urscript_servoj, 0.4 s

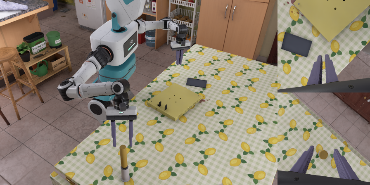R joints 127 91 -108 95 -112 100 -114, 389 -647 271, 16 -37 -91, -92 -38 0, 60. L joints 71 58 -62 118 87 -106 1, 399 262 179, 0 0 -100, -83 -56 0, 9. Torso joints 342. Base. Camera 769 -1335 1153, -32 73 -61, 92 39 -2
servoj([2.2124, 1.5880, -1.8822, 1.6553, -1.9535, 1.7445, -1.9950]) # right
rq_move(135) # right
servoj([1.2469, 1.0054, -1.0736, 2.0533, 1.5181, -1.8426, 0.0212]) # left
rq_move(237) # left
set_torso([0.342])
set_base([0.000, 0.000, 0.0000])

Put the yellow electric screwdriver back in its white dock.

halt
